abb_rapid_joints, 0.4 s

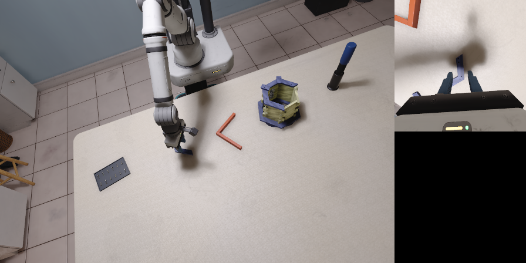R joints 16 33 107 0 41 -79, 556 -146 67, 0 0 -100, 88 -47 0, 35. Torso joints 419. Base. Camera 1062 -42 937, -53 -2 -85, 23 96 -17
MoveAbsJ [16.5,32.6,106.6,0.3,41.0,-78.7], vmax, fine, tool0;
g_MoveTo 35.3;
Set_torso [418.9];
Set_base [0.0,0.0,0.0];

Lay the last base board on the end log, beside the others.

MoveAbsJ [18.4,34.2,105.9,-0.3,39.8,-81.1], vmax, fine, tool0;
